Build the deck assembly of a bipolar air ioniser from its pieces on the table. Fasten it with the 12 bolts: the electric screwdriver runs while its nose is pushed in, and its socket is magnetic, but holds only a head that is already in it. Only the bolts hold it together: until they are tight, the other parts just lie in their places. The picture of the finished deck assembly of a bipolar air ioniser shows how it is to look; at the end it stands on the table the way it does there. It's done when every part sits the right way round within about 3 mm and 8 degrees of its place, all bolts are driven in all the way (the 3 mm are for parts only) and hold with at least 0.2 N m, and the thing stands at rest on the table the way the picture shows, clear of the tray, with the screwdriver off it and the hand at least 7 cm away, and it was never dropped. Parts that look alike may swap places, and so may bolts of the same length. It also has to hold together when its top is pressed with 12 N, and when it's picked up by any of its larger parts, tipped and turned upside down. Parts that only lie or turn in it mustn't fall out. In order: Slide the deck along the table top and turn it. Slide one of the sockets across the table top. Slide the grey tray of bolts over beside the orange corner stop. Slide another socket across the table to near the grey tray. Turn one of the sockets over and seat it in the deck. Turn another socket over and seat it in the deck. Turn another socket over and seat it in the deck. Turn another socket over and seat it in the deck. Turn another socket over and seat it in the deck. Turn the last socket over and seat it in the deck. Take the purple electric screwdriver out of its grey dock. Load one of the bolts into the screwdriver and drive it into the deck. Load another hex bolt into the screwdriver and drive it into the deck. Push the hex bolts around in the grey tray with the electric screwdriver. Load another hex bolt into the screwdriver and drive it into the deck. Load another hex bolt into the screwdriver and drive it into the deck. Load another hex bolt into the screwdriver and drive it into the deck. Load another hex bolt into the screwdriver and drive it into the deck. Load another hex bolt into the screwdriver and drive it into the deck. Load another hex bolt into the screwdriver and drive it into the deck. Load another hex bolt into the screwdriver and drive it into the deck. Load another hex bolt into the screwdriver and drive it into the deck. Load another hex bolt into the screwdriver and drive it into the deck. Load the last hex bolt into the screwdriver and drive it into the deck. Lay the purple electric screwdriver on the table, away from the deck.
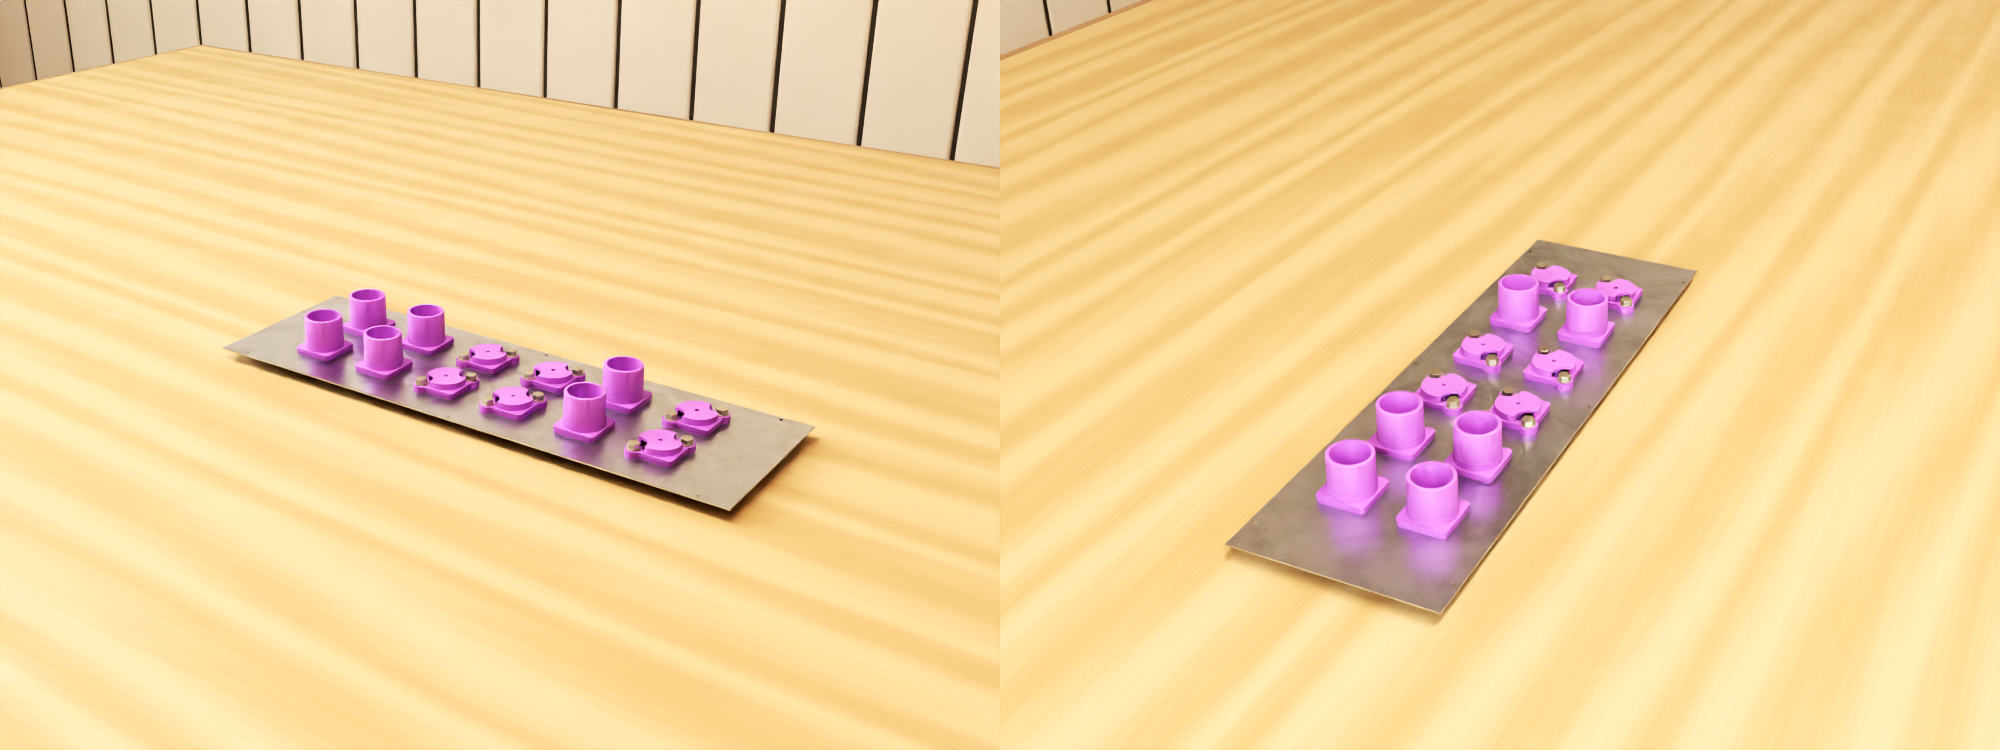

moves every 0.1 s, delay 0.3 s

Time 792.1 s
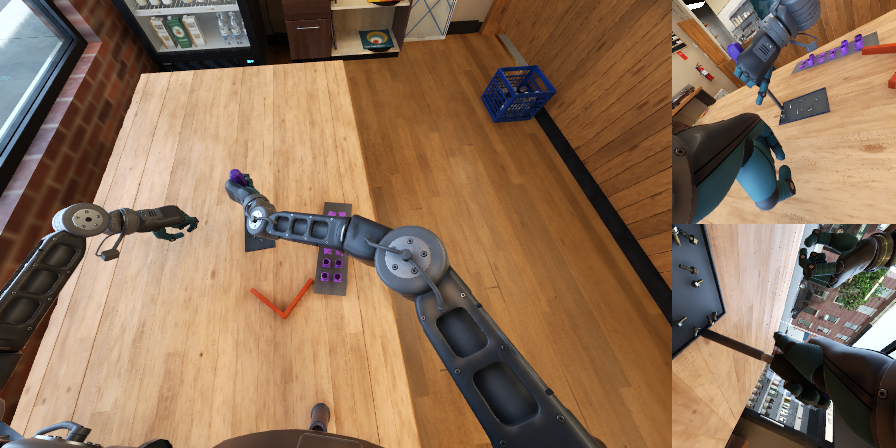C566 R435641351505529596400499505000t565596579i521529572m505527564r489531565e529584268 L388657312500600500421500439003t518466607i518440608m506457574r490460566e361601210 E507566

Re502506500
R499501500
R500501500
R500501501e502507499
R500501501
R500502500e503508499
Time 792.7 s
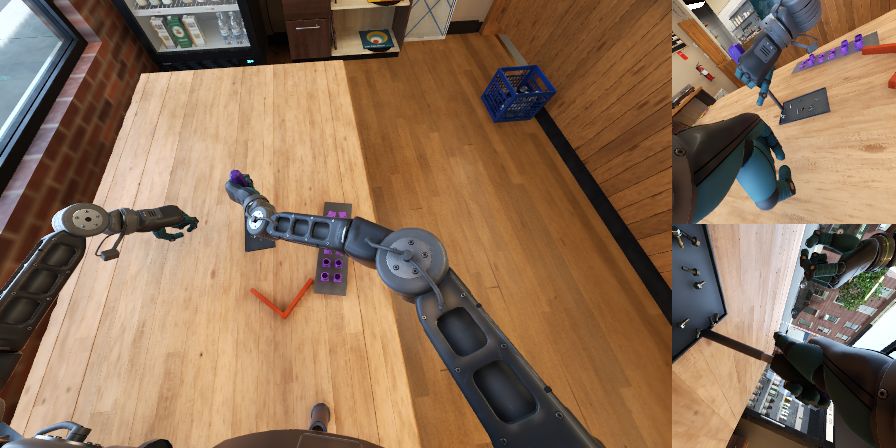C565 R435642355505529596400499506000t565596579i521529572m505527564r489531565e530587272 L389658316500600500421500439003t518466607i518440608m506457574r490460566e360601215 E507566

R500500500e500500500
hold
hold
hold
hold
